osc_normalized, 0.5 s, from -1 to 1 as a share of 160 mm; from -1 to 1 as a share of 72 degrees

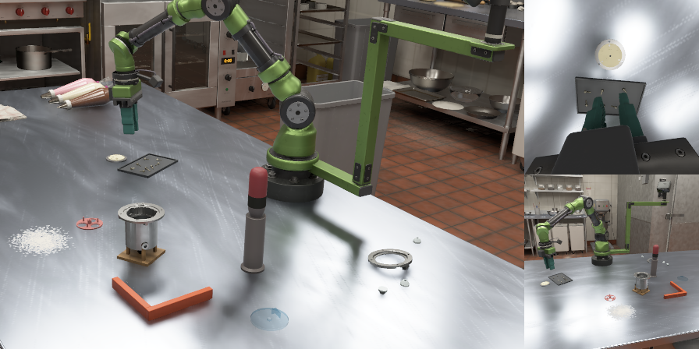R 270 -355 99, -6 6 -100, -70 -72 0, 22. Camera 1037 1230 657, -57 -74 -36, -81 59 6

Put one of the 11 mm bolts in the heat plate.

[-0.075, 0.094, 0.160, 0.028, 0.024, -0.196, 0.52]
